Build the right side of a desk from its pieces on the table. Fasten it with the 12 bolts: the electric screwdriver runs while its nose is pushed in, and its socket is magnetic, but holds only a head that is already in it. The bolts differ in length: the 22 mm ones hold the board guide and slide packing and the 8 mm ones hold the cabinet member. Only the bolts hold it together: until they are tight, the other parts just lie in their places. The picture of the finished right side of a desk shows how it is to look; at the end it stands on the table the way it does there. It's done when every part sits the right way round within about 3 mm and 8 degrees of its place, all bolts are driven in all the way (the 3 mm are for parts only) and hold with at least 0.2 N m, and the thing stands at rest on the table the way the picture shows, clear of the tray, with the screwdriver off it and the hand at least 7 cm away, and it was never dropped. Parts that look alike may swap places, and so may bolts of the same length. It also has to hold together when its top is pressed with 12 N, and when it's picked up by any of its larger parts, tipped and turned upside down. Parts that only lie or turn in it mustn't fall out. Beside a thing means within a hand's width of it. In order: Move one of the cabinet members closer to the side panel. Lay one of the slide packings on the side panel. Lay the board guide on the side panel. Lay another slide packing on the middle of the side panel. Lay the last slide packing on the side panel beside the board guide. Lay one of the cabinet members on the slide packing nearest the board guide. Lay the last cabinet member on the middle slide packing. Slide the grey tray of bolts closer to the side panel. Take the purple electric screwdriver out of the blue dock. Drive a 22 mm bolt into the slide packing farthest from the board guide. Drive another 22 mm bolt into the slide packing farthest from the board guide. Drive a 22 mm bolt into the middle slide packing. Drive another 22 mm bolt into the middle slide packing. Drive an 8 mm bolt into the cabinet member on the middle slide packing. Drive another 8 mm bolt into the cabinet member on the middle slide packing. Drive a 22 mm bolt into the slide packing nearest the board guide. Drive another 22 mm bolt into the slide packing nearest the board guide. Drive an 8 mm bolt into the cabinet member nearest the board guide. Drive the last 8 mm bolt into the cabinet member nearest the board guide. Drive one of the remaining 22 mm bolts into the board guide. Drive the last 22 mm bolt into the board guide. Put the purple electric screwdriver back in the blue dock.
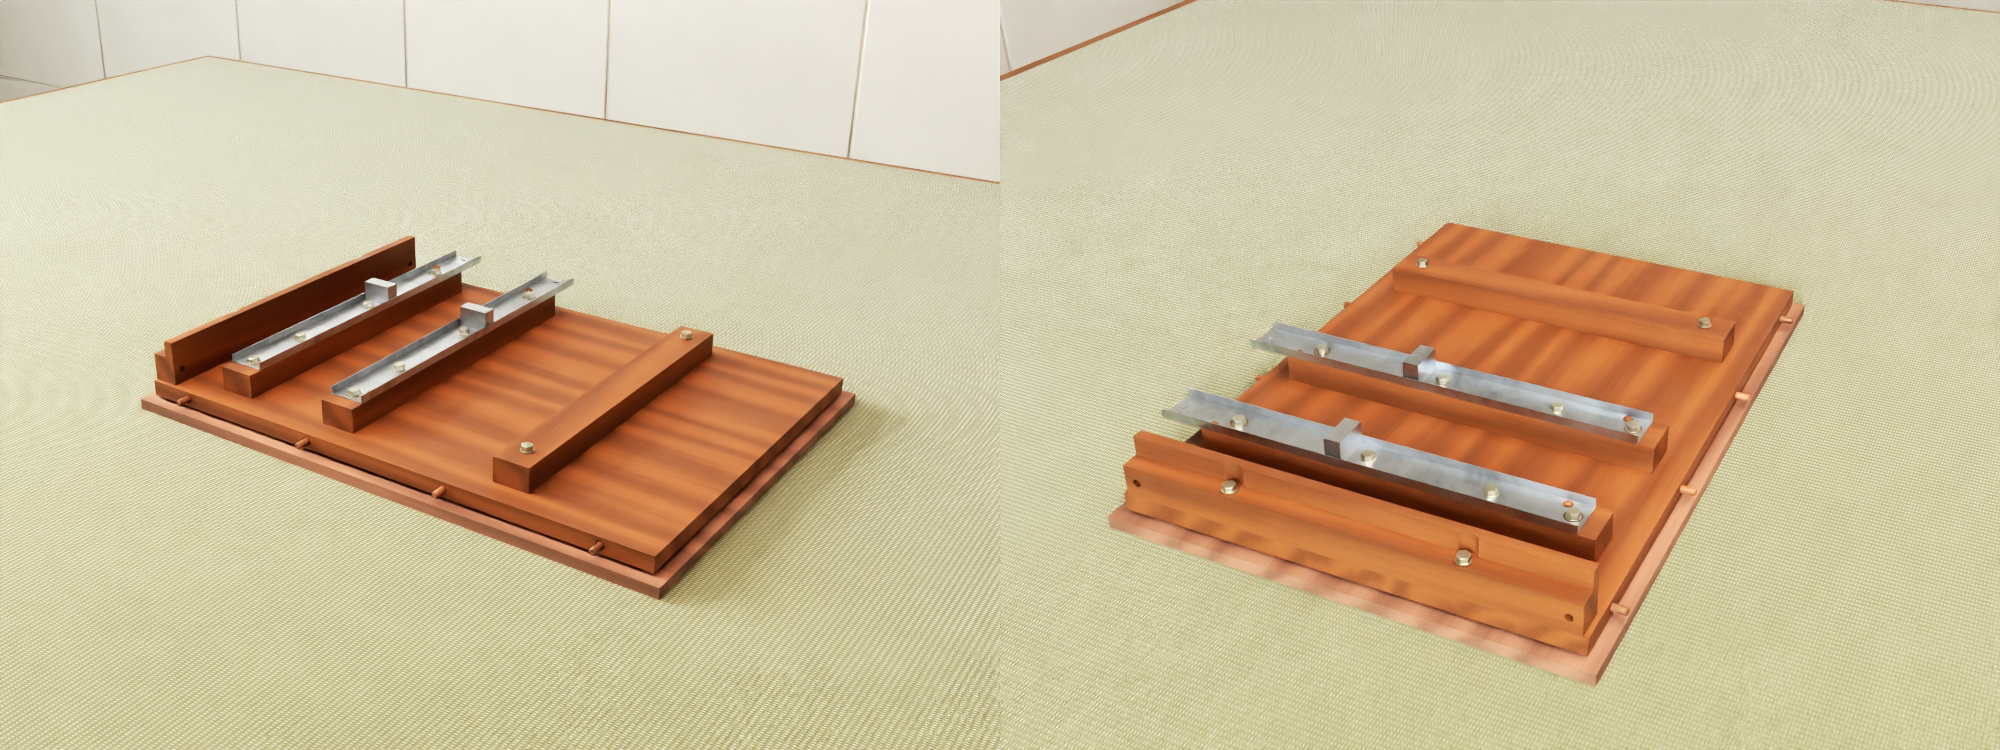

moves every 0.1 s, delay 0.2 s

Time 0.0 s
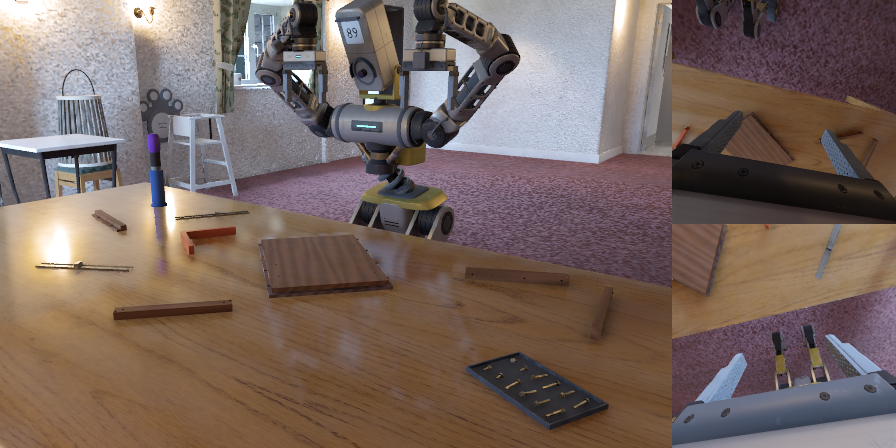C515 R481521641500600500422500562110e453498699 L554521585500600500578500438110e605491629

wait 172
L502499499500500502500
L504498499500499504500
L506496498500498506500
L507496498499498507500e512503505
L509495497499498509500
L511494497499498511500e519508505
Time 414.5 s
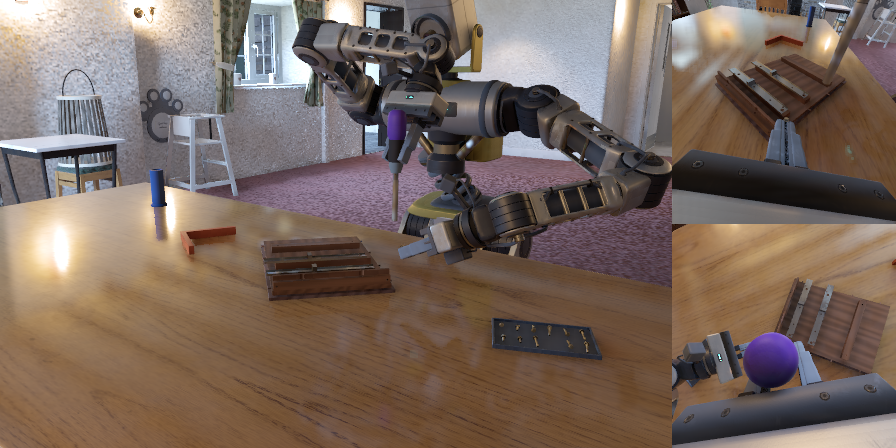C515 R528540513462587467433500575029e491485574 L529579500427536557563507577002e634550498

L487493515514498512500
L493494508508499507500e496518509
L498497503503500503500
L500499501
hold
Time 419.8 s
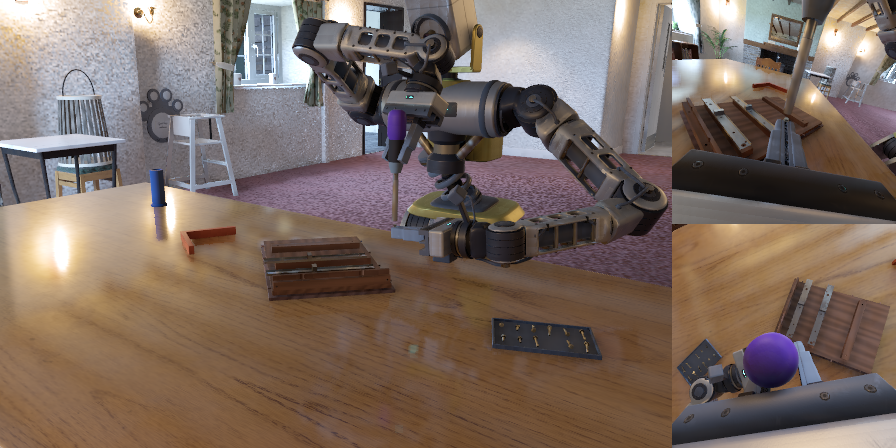C515 R528540513462587467434500575029e491485574 L529574515421508560561500580002e640561507

L500498500
L500498500
hold
L500498500
L500498500
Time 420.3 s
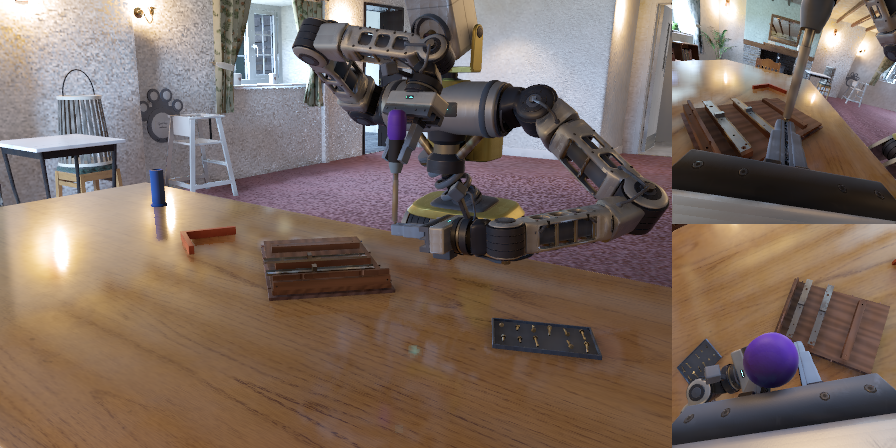C515 R528540513462587467434500575029e491485574 L529573515421508560561500580002e640560507

L500497500
L500497500
L500496500
L499495501
L499495501
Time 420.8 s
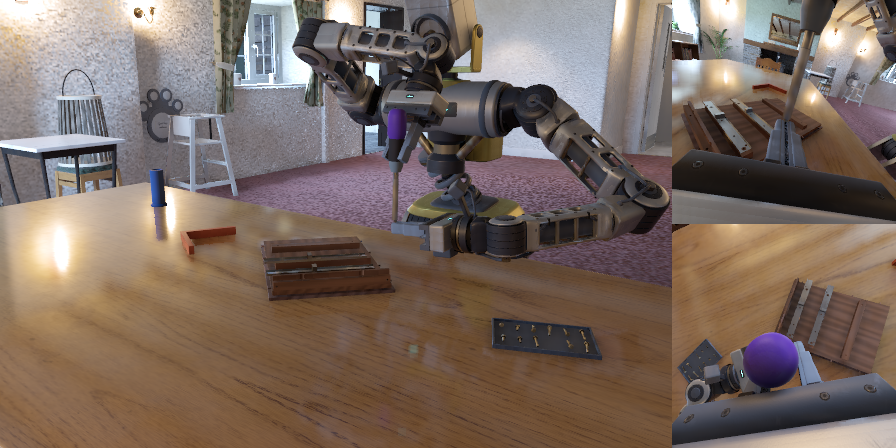C515 R528540513462586467433500575029e491485574 L529572515421509560560500580002e640560507

L499495500
L499495500
hold
L499496500
L500496500
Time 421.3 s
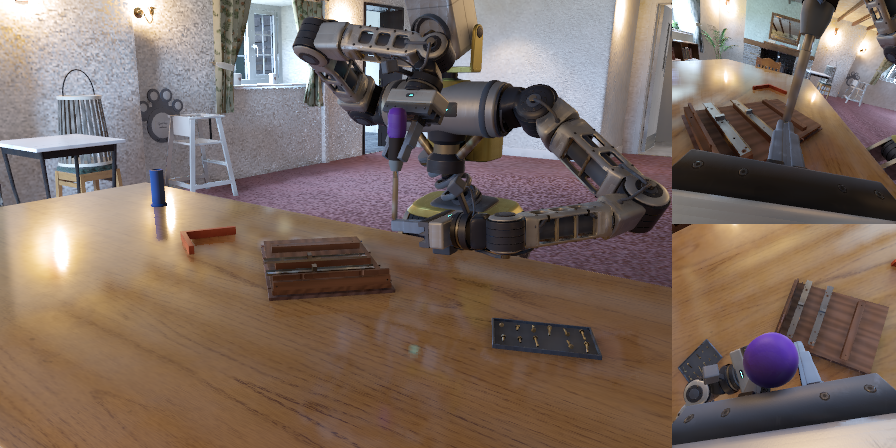C515 R528539513462586467434500575029e491485574 L529571515421509560561500580000e640559506

L500496500
hold
hold
L500499501
L500501501
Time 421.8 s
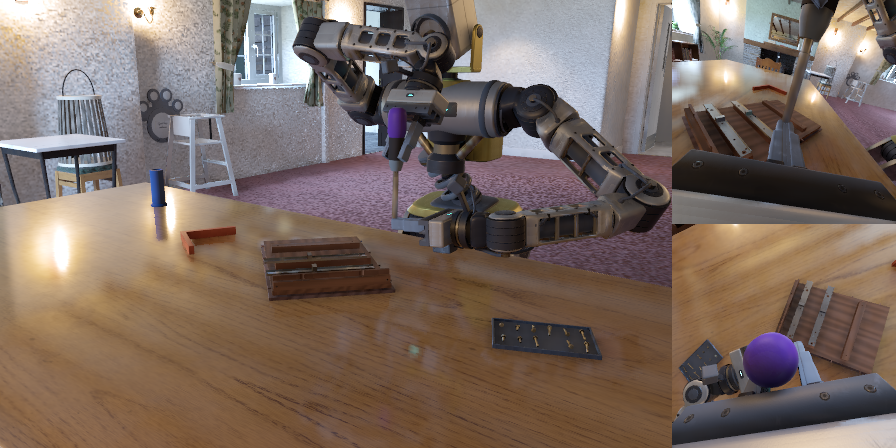C515 R528539513462586466433500575029e491485574 L529570515421509560561500579000e640559506

L500503501
L500504500
hold
hold
hold
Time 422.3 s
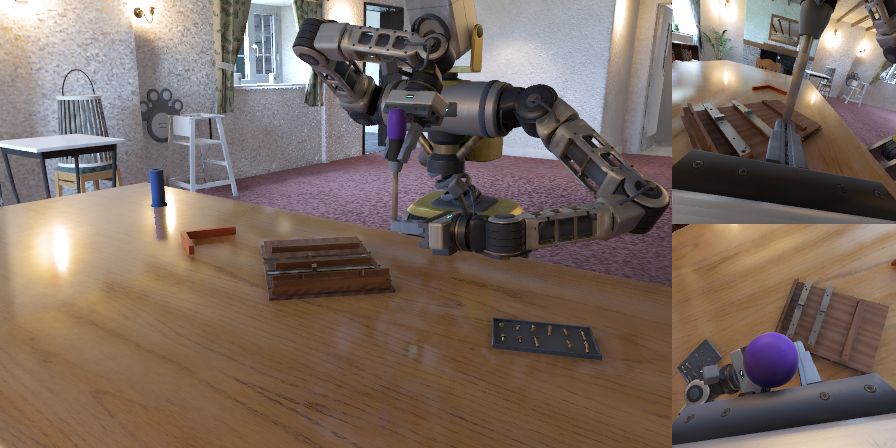C515 R528540513462586467434500575029e491485574 L529572515421508560561500580002e640560507

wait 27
L500501500500500500514
L500501500500500500508
hold
hold
hold
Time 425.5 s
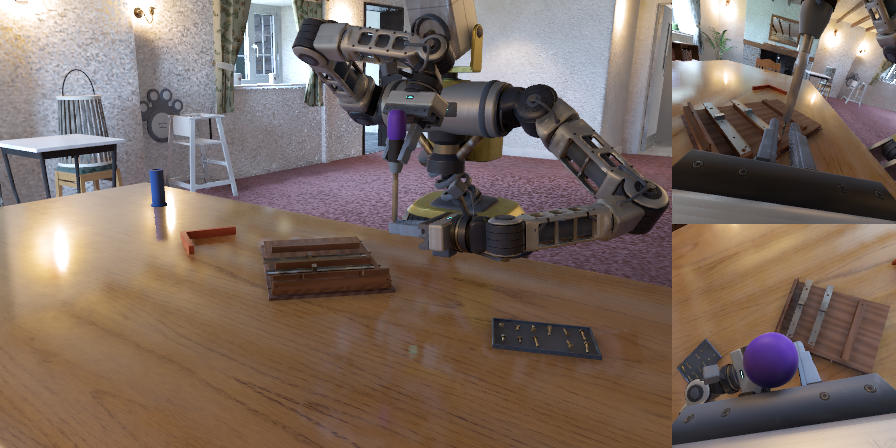C515 R528540513462587467434500575029e491485574 L529572515421508560561500580010e640560507

L502500499
L504500497
R500498501 L506500495498500501500
R500496501 L509501493495501502500
R498494502 L511502489490502503500
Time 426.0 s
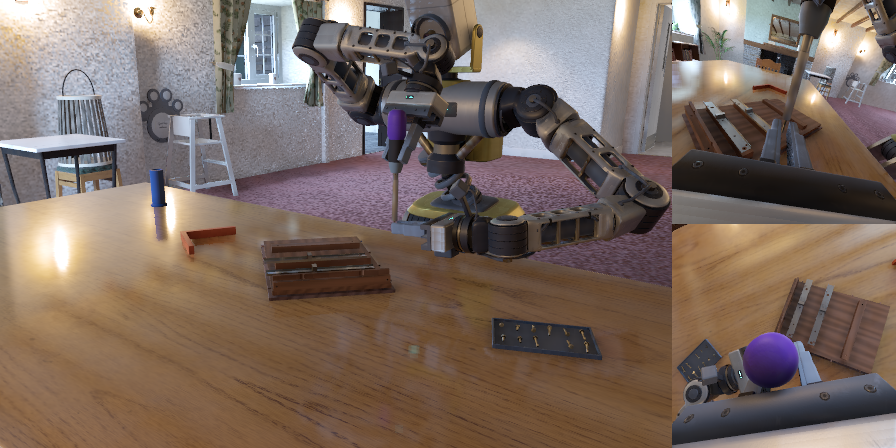C515 R528540514462587467433500575029e491485574 L530572514421509560560501580010e641560507

R495494503 L513503486484503505500
R488495506 L513504484477504508500
R480498510 L513505483471505510500
R470501513 L513504482469507510500
R463505517 L514504482468509510500
